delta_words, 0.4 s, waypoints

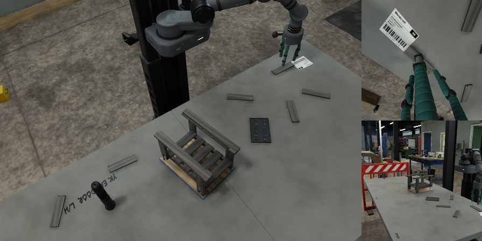R 500 1166 1269, 0 100 0, 48 0 -88, 72. Base. Camera 1242, -7 80 60, 100 8 0

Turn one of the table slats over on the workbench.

R left 3 down 2 near 2 cw 1 close 14
